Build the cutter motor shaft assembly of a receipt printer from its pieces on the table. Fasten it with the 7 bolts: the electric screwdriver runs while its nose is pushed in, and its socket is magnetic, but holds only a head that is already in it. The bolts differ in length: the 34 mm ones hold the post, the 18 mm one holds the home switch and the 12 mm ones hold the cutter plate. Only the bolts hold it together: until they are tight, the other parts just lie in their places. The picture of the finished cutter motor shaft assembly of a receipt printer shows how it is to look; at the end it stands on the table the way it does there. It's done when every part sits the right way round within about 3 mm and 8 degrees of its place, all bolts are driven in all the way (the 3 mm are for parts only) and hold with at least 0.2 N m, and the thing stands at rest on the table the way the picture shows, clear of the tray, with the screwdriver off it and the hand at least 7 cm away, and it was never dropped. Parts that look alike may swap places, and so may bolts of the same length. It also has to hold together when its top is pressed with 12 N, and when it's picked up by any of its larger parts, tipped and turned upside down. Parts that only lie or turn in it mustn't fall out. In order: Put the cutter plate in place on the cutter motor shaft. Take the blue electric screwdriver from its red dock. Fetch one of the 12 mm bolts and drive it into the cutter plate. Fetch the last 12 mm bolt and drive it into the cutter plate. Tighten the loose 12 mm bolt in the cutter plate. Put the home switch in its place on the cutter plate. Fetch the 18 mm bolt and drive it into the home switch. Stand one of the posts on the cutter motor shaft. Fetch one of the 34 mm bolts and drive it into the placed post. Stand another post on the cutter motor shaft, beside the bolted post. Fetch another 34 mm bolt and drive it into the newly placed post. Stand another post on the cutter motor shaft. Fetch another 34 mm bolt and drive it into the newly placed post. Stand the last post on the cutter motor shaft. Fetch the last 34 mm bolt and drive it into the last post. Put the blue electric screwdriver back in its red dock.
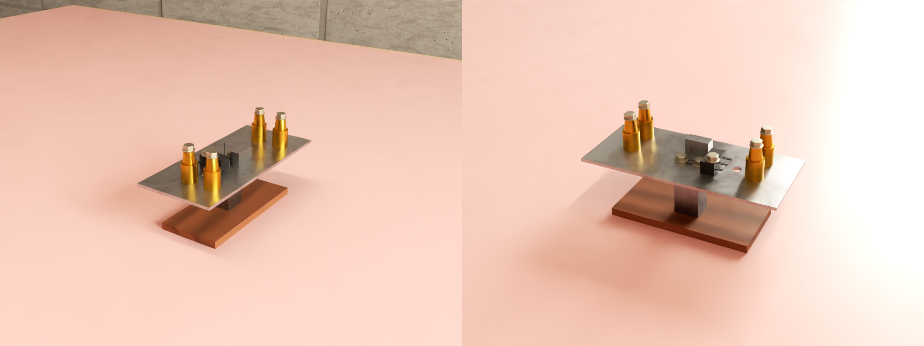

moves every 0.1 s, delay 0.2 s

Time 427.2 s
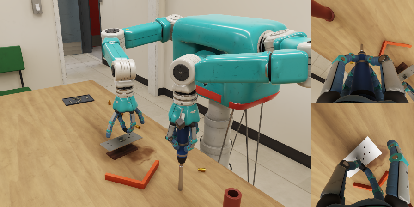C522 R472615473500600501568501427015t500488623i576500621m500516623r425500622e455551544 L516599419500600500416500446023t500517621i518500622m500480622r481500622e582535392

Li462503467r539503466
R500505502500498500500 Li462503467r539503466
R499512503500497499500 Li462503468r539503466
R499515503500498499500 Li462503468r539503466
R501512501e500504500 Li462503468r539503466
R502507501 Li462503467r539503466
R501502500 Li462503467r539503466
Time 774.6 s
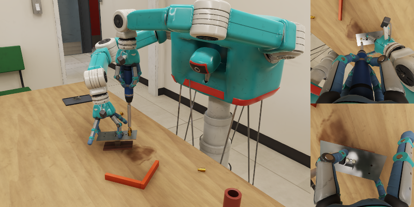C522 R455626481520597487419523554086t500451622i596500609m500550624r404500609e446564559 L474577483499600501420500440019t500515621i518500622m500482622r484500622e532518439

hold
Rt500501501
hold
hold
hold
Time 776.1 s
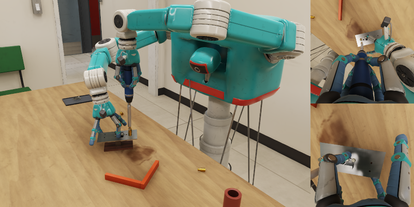C522 R455626481520597487419524554065t500459623i589500615m500538623r411500614e446564559 L474577483499600501420500440020t500515621i517500622m500482622r484500622e532518438

Ri500500499m500501500r499500500
Ri501500499m500501500r497500498
Rt500501499i502500499m500501500r496500497
Ri504500498m500501500r494500496
Ri504500498r493500495
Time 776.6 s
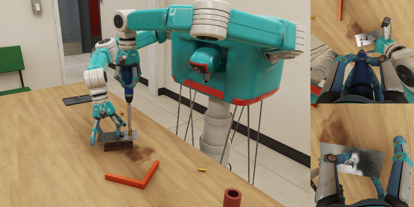C522 R455626481520597487419524554066t500459623i587500616m500538622r413500616e446564559 L474577483499600501420500440020t500515621i517500622m500482622r484500622e532518439

Rt500493501i502500498m500509501
Ri504500497r495500495
Rt500493501r497500497
Rt500495501i506500495m500506500r496500496
Rt500496500i505500495
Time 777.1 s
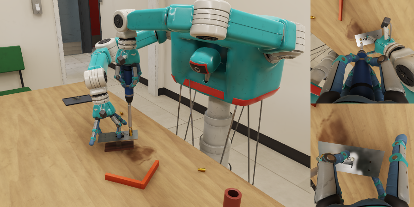C522 R455626481519597487419523554078t500454623i590500614m500545623r408500612e446564559 L474577483500600500420500440019t500514621i517500622m500482622r484500622e532518439

Rt500496500i503500497
Ri502500498m500501500
Rt500497500
Rt500497500i502500498
hold
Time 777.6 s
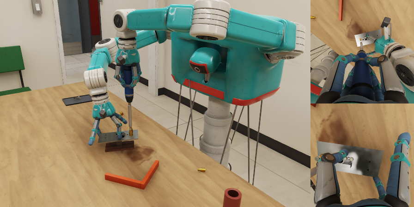C522 R455626481519597487419523554086t500450623i593500611m500550623r404500608e446564559 L474577483500600500420500440019t500514621i517500622m500482622r484500622e532518439

hold
Ri502500498
Rt500501500i502500498
Rt500501500
Ri502500498
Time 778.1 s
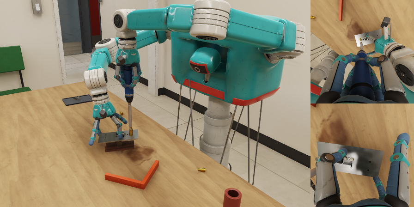C522 R455626481519597487419523554088t500448623i592500612m500550623r404500608e446564559 L474577483500600500420500440019t500514621i517500622m500482622r484500622e532518439

Rt500501500i502500498 L501496500
Rt500501500
Ri503500497
Rt500501500
Rt500501500
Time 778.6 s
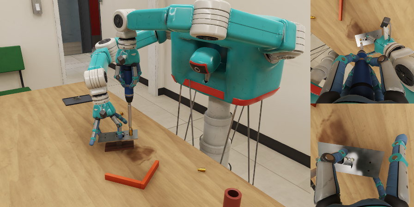C522 R455626481519597487419523554087t500449623i590500614m500550623r404500608e446564559 L474577483500600501420500440019t500514621i517500622m500482622r484500622e532518439

hold
Rt500501500
Rt500501500
hold
Rt500501500
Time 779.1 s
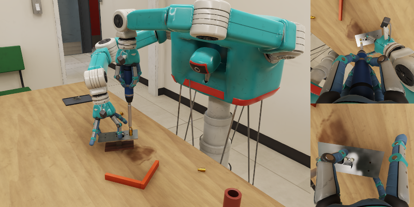C522 R455626481519597487419523554086t500450623i590500614m500550623r404500608e446564559 L474577483500600501420500440019t500514621i517500622m500482622r484500622e532518439

hold
hold
hold
hold
hold
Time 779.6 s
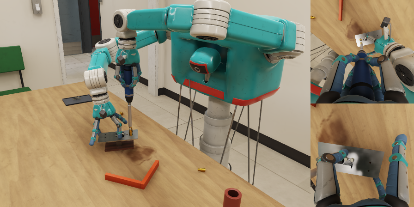C522 R455626481519597487419523554085t500451623i590500614m500550623r404500608e446564559 L474577483500600501420500440019t500514621i517500622m500482622r484500622e532518439

hold
hold
hold
hold
hold
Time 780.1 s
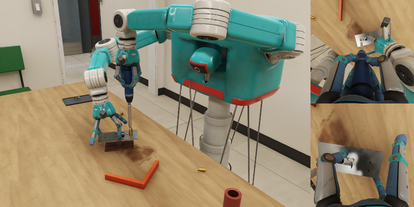C522 R455626481519597487419523554085t500451623i590500614m500550623r404500608e446564559 L474577483500600501420500440019t500514621i517500622m500482622r484500622e532518439

hold
hold
Rt500499500
hold
hold
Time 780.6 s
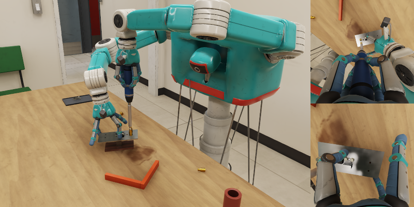C522 R455626481519597487419523554085t500451623i590500614m500550623r404500608e446564559 L474577483500600501420500440019t500514621i517500622m500482622r484500622e532518439

hold
hold
hold
hold
hold
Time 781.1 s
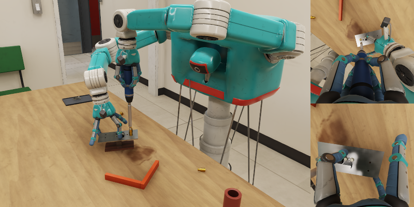C522 R455626481519597487419523554086t500450623i590500614m500550623r404500608e446564559 L474577483500600501420500440019t500514621i517500622m500482622r484500622e532518439

Rt500501500
hold
hold
hold
hold
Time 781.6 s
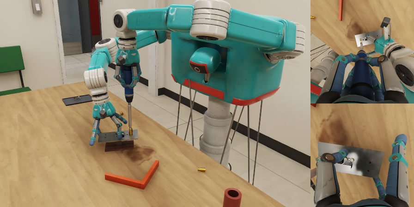C522 R455626481519597487419523554086t500450623i590500614m500550623r404500608e446564559 L474577483500600501420500440019t500514621i517500622m500482622r484500622e532518439

hold
hold
hold
hold
hold
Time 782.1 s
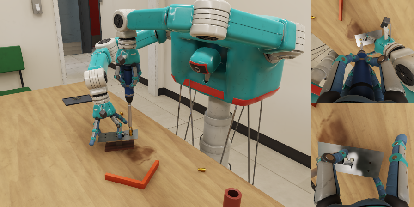C522 R455626481519597487419523554086t500450623i590500614m500550623r404500608e446564559 L474577483500600501420500440019t500514621i517500622m500482622r484500622e532518439

Rt500500501
hold
hold
hold
hold
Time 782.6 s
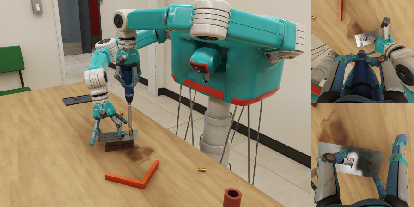C522 R455626481519597487419523554086t500450624i590500614m500550623r404500608e446564559 L474577483500600501420500440019t500514621i517500622m500482622r484500622e532518439

Rt500500499
hold
hold
hold
hold
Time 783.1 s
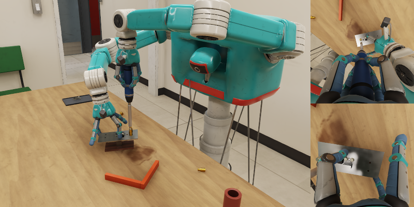C522 R455626481519597487419523554086t500450623i590500614m500550623r404500608e446564559 L474577483500600501420500440019t500514621i517500622m500482622r484500622e532518439

hold
hold
hold
hold
hold
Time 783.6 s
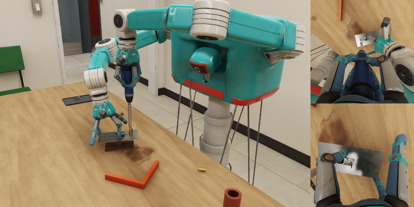C522 R455626481519597487419523554086t500450623i590500614m500550623r404500608e446564559 L474577483500600501420500440019t500514621i517500622m500482622r484500622e532518439

hold
hold
hold
hold
Rt500499500
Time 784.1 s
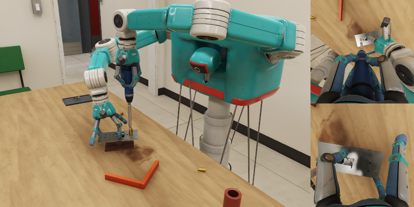C522 R455626481519597487419523554086t500450623i590500614m500550623r404500608e446564559 L474577483500600501420500440019t500514621i517500622m500482622r484500622e532518439

hold
hold
hold
hold
hold
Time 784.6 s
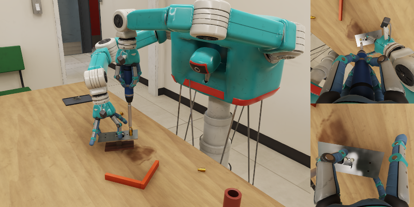C522 R455626481519597487419523554087t500450623i590500614m500550623r404500608e446564559 L474577483500600501420500440019t500514621i517500622m500482622r484500622e532518439

Rt500501500
hold
hold
hold
hold
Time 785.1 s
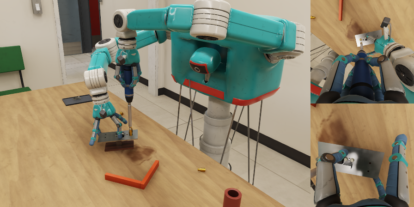C522 R455626481519597487419523554086t500450623i590500614m500550623r404500608e446564559 L474577483500600501420500440019t500514621i517500622m500482622r484500622e532518439

hold
hold
hold
hold
Rt500501501
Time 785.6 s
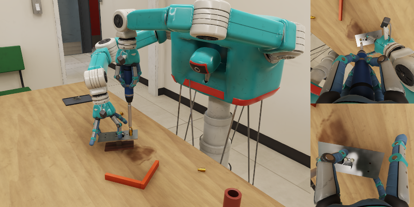C522 R455626481519597487419523554086t500450623i590500614m500550623r404500608e446564559 L474577483500600501420500440019t500514621i517500622m500482622r484500622e532518439

hold
hold
hold
hold
hold
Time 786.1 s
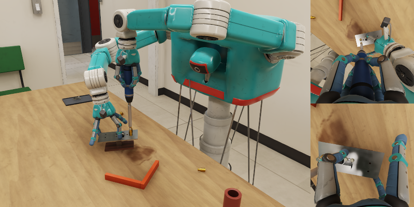C522 R455626481519597487419523554085t500451624i590500614m500550623r404500608e446564559 L474577483500600501420500440019t500514621i517500622m500482622r484500622e532518439

Rt500500499
L501497502
hold
hold
L502498501
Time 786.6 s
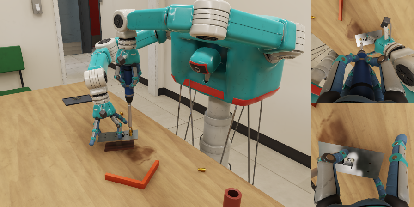C522 R455626481519597487419523554085t500451623i590500614m500550623r404500608e446564559 L474577483500600501420500440019t500514621i517500622m500482622r484500622e532518439

Rt500499500
R500498501 L502498501
hold
R499499501 L501498501
L502499502
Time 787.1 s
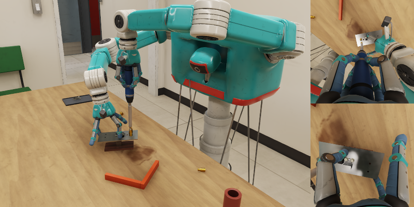C522 R455626481519597487419523554086t500450623i590500614m500550623r404500608e446564559 L475578483500600500420500440019t500514621i517500622m500482622r484500622e532518439

R500499502
R499498502 L502499501
R499498502 L502500501
R499498501e499496500
R499498501 L501499501
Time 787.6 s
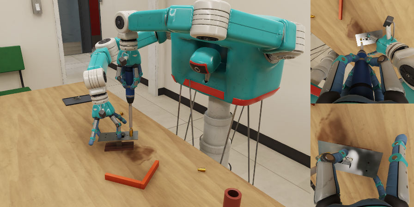C522 R454626482519597487419523554086t500450623i590500614m500550623r404500608e446564560 L475578484499600500420500440019t500514621i517500622m500482622r484500622e532519438

hold
R501497501 L501498501
R501496501 L501498501
R501494501
R501493501
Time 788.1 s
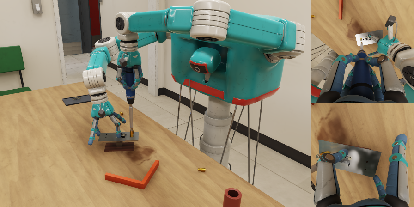C522 R454626482519597487419523554086t500450623i590500614m500550623r404500608e446563560 L475579484500600500420500440019t500514621i517500622m500482622r484500622e532519438

R500492500
R501491500 L500498500
R501491500
R501491501
R501491501
